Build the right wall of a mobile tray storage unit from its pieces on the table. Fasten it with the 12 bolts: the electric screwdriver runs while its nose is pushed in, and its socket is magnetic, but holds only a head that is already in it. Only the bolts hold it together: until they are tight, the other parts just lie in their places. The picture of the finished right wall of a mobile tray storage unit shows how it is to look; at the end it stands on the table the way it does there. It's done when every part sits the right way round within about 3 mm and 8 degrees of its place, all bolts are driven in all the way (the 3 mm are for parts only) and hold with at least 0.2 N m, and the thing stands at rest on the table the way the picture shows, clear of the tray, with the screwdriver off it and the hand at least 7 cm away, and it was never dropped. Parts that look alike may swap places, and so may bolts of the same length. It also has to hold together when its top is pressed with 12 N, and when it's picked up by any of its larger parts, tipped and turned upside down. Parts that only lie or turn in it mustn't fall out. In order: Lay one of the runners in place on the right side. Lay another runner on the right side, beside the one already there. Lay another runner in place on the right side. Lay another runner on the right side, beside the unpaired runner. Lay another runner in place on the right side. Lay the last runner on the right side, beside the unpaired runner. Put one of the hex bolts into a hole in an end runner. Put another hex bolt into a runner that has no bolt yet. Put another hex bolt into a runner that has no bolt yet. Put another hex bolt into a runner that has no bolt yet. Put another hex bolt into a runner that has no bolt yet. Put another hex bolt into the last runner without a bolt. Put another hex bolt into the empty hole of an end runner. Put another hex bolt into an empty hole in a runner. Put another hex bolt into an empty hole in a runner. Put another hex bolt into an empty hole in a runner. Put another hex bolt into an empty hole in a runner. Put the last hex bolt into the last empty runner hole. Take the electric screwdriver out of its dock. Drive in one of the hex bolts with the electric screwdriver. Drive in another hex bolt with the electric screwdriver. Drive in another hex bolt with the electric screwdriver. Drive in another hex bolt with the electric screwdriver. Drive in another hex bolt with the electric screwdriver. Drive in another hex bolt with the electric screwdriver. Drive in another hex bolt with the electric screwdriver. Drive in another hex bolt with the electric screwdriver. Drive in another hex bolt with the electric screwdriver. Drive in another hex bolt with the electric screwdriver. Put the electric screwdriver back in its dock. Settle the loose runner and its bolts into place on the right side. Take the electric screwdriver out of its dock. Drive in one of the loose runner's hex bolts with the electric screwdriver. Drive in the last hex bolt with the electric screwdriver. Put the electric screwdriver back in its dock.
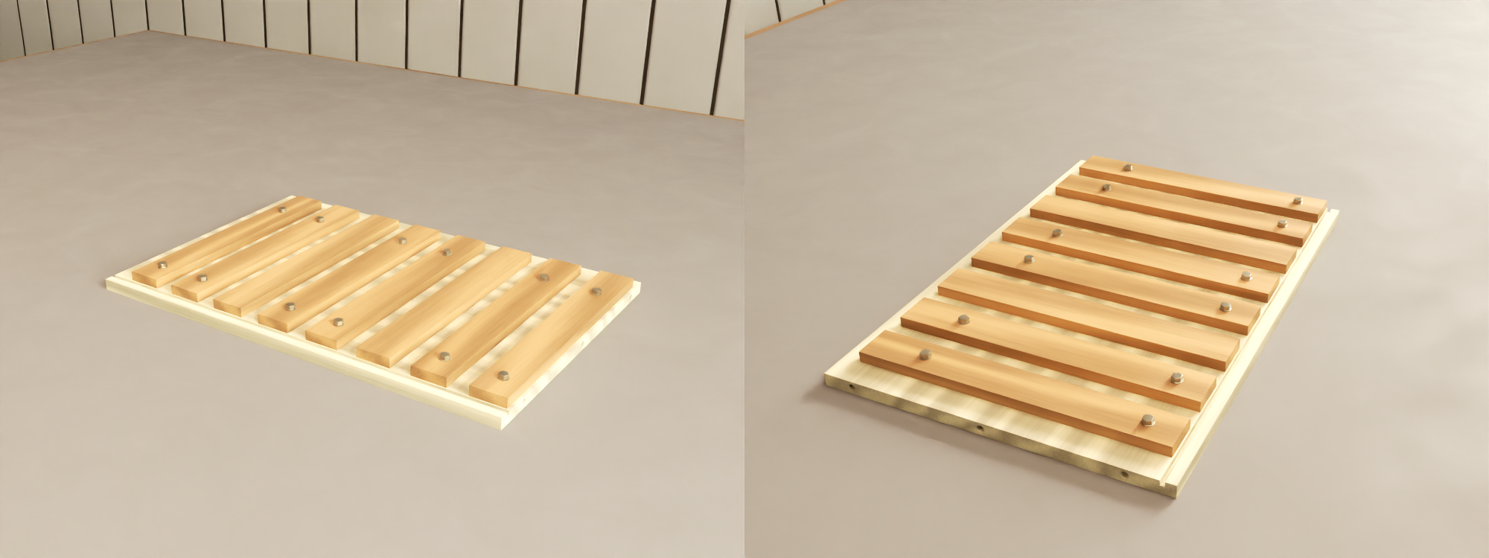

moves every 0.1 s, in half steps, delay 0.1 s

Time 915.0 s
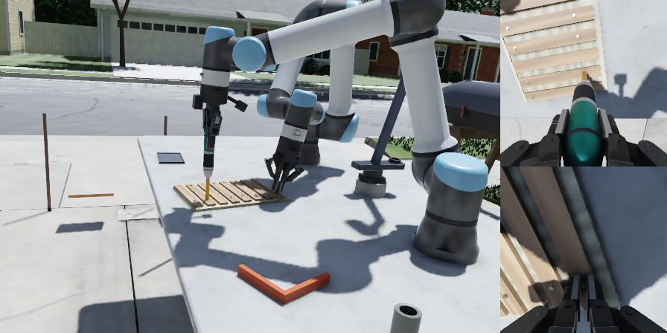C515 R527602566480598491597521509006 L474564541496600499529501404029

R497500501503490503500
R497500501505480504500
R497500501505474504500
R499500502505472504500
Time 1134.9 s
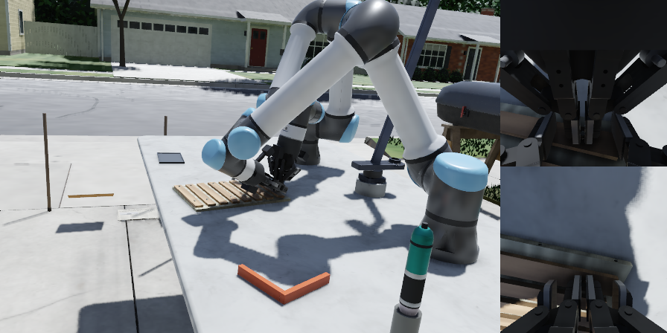C515 R527602567481598491564505423005 L528601567567546558563505423052

hold
L499500502500500500494
hold
hold
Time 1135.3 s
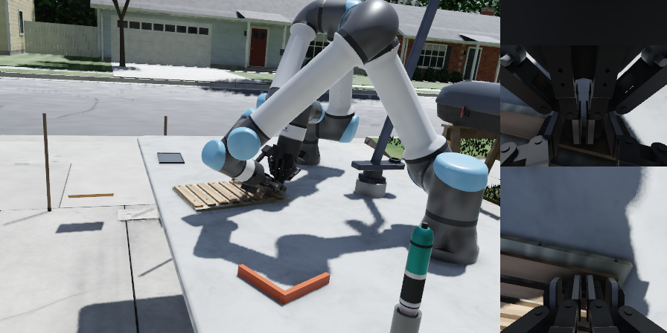C515 R527602567481598491564505423005 L527601568567546558563505423045

L502498501498500499460
L502498501498500499460
L502498501500500500468
hold
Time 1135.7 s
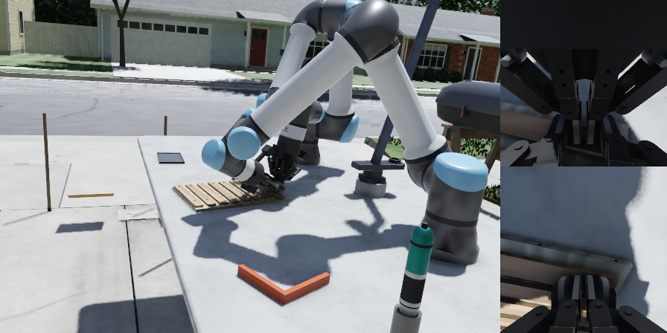C515 R527602567481598491563505423004 L527601568567546558563504423030

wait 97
L501500503
R498508499
L502502501
hold
hold
hold
hold
hold
hold
hold
hold
hold
hold
hold
R498508499500498500500 L502502501500498500500
R498508499502492501500 L502502501502492501500
R498508499502488501500 L502502501502488501500
R498508499502486501500 L502502501502486501500
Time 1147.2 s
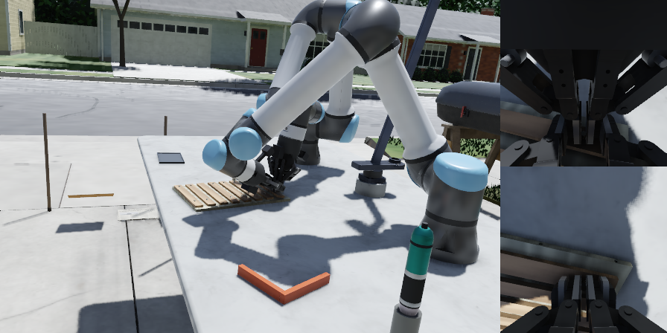C515 R527602567481598491566506425004 L527601568566546560565505425029

R498508499504486501500 L501502503504486501500
R498508499503486503500 L501502503504486501500
R498508499501486503500 L501502503502486501500
R498508499502486501500 L501502503502486501500
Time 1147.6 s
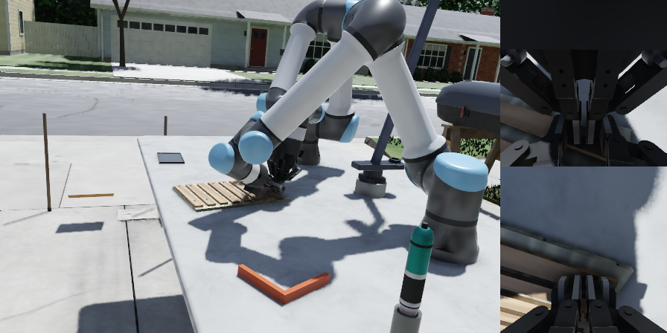C515 R527602567481598491573508432004 L527601568559545567572507431030

R499508497502488501500 L501502503502488501500
L502502501502492501500
hold
hold
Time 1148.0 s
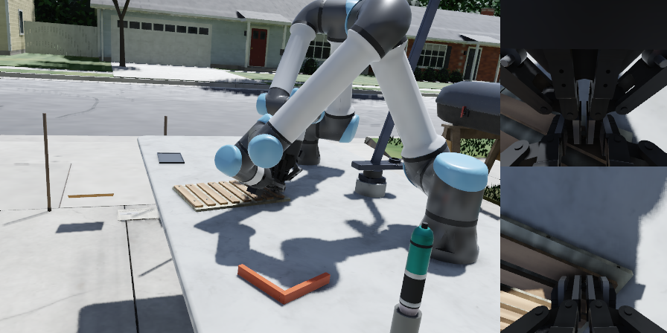C515 R527602567481598491577509437004 L527601568554545572577508437029

hold
hold
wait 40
R500504500
R500496500 L500500500500500500540
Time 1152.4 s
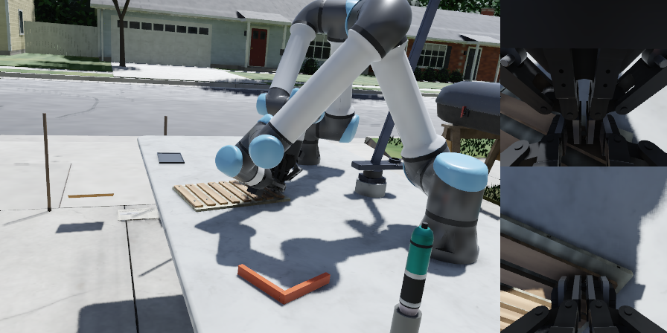C515 R527602567481598491578509438004 L527601568553544572578508438029

R502494501 L500500500500500500540
L500500500500500500540
L500500500500500500520
hold
